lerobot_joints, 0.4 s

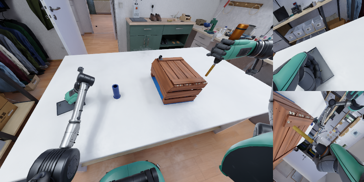R joints 24 52 35 84 115 -91 -148, 516 -479 1072, 96 26 -11, -28 95 -14, 0, tips 34 64 102, 20 39 66, 5 37 66, -10 34 62, -22 32 59. L joints 40 -4 -11 78 -39 -108 105, 583 239 758, 22 4 -97, 20 -98 1, 0, tips 18 -39 106, 19 -52 108, 6 -45 64, -10 -42 58, -22 -41 52. Torso joints 198. Base. Head -14 37. Camera 162 -21 1244, 65 -19 -74, -23 -97 4
{"right_j1.pos": 24.4, "right_j2.pos": 52.3, "right_j3.pos": 34.7, "right_j4.pos": 83.9, "right_j5.pos": 115.0, "right_j6.pos": -90.8, "right_j7.pos": -147.8, "right_grip.pos": 0, "right_thumb_x.pos": 34.4, "right_thumb_y.pos": 64.5, "right_thumb_z.pos": 102.2, "right_index_x.pos": 20.1, "right_index_y.pos": 38.8, "right_index_z.pos": 66.1, "right_middle_x.pos": 5.4, "right_middle_y.pos": 37.5, "right_middle_z.pos": 66.2, "right_ring_x.pos": -9.6, "right_ring_y.pos": 33.7, "right_ring_z.pos": 61.7, "right_little_x.pos": -21.9, "right_little_y.pos": 32.1, "right_little_z.pos": 59.2, "left_j1.pos": 40.3, "left_j2.pos": -4.3, "left_j3.pos": -10.9, "left_j4.pos": 77.6, "left_j5.pos": -38.9, "left_j6.pos": -108.1, "left_j7.pos": 105.2, "left_grip.pos": 0, "left_thumb_x.pos": 17.5, "left_thumb_y.pos": -39.4, "left_thumb_z.pos": 105.8, "left_index_x.pos": 19.5, "left_index_y.pos": -52.0, "left_index_z.pos": 107.8, "left_middle_x.pos": 6.3, "left_middle_y.pos": -44.6, "left_middle_z.pos": 64.1, "left_ring_x.pos": -9.9, "left_ring_y.pos": -42.0, "left_ring_z.pos": 57.7, "left_little_x.pos": -21.8, "left_little_y.pos": -41.1, "left_little_z.pos": 52.2, "t1.pos": 198.1, "forward.pos": 0.0, "left.pos": 0.0, "turn_left.pos": 0.0, "pan.pos": -13.7, "tilt.pos": 37.4}

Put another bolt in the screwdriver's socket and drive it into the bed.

{"right_j1.pos": 24.8, "right_j2.pos": 51.9, "right_j3.pos": 31.6, "right_j4.pos": 93.4, "right_j5.pos": 113.2, "right_j6.pos": -83.7, "right_j7.pos": -139.9, "right_grip.pos": 0, "right_thumb_x.pos": 34.1, "right_thumb_y.pos": 64.9, "right_thumb_z.pos": 102.2, "right_index_x.pos": 20.9, "right_index_y.pos": 46.6, "right_index_z.pos": 56.6, "right_middle_x.pos": 4.9, "right_middle_y.pos": 47.6, "right_middle_z.pos": 59.0, "right_ring_x.pos": -10.8, "right_ring_y.pos": 43.7, "right_ring_z.pos": 54.7, "right_little_x.pos": -21.1, "right_little_y.pos": 39.2, "right_little_z.pos": 48.3, "left_j1.pos": 40.9, "left_j2.pos": -1.7, "left_j3.pos": -13.3, "left_j4.pos": 79.8, "left_j5.pos": -35.7, "left_j6.pos": -110.6, "left_j7.pos": 105.2, "left_grip.pos": 0, "left_thumb_x.pos": 17.6, "left_thumb_y.pos": -42.4, "left_thumb_z.pos": 104.7, "left_index_x.pos": 20.3, "left_index_y.pos": -48.4, "left_index_z.pos": 105.9, "left_middle_x.pos": 6.3, "left_middle_y.pos": -44.6, "left_middle_z.pos": 64.0, "left_ring_x.pos": -10.0, "left_ring_y.pos": -41.7, "left_ring_z.pos": 57.8, "left_little_x.pos": -21.1, "left_little_y.pos": -40.2, "left_little_z.pos": 52.9, "t1.pos": 198.7, "forward.pos": 0.0, "left.pos": 0.1, "turn_left.pos": 0.0, "pan.pos": -13.7, "tilt.pos": 37.3}
